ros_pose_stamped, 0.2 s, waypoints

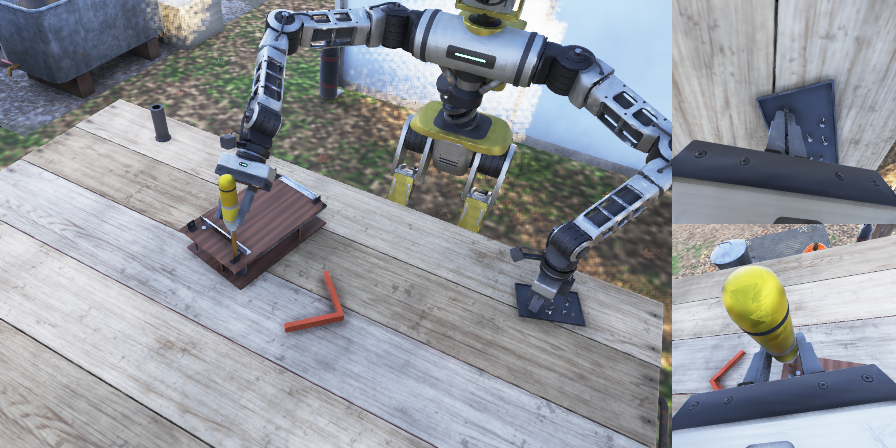R 688 -303 209, 77 6 -64, 9 -100 1, 33. L 433 336 18, 0 0 -100, -98 18 0, 2. Base. Camera 1273 182 921, -66 -28 -70, -44 90 6
right_pose: {position: {x: 0.6880, y: -0.3033, z: 0.2085}, orientation: {x: -0.904, y: -0.042, z: -0.426, w: 0.016}}
right_gripper: {position: 0.0334}
left_pose: {position: {x: 0.4330, y: 0.3361, z: 0.0178}, orientation: {x: -0.641, y: 0.767, z: -0.001, w: 0.001}}
left_gripper: {position: 0.0017}
base: {forward: 0.0000, left: 0.0000, turn_left: 0.000}

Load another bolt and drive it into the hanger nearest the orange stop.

right_pose: {position: {x: 0.6880, y: -0.3033, z: 0.2075}, orientation: {x: -0.904, y: -0.041, z: -0.425, w: 0.016}}
right_gripper: {position: 0.0237}
left_pose: {position: {x: 0.4344, y: 0.3354, z: 0.0343}, orientation: {x: -0.641, y: 0.767, z: -0.002, w: 0.001}}
left_gripper: {position: 0.0000}
